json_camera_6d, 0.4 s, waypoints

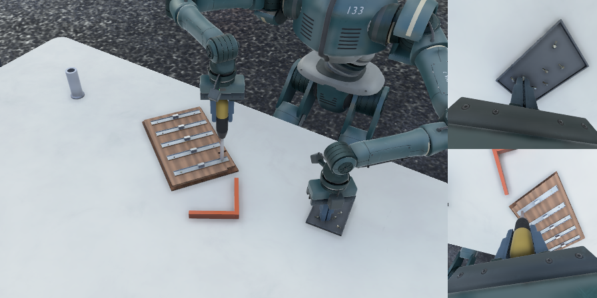R -5 -88 1187, 0 72 69, -100 0 -1, 33. L 265 174 1156, -1 73 68, 99 -8 10, 2. Base. Camera 1692, 1 -73 -68
{"right": {"position": [-0.005, -0.088, 1.187], "rotation": [0.010, 0.691, -0.723, -1.000, 0.004, -0.011], "gripper": 0.033}, "left": {"position": [0.265, 0.174, 1.156], "rotation": [-0.133, -0.673, 0.727, 0.991, -0.083, 0.104], "gripper": 0.002}, "base": [0.000, 0.000, 0.000]}

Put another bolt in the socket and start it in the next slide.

{"right": {"position": [-0.004, -0.101, 1.174], "rotation": [0.010, 0.691, -0.723, -1.000, 0.003, -0.011], "gripper": 0.000}, "left": {"position": [0.258, 0.148, 1.147], "rotation": [-0.157, -0.718, 0.679, 0.987, -0.084, 0.140], "gripper": 0.000}, "base": [0.000, 0.000, 0.000]}
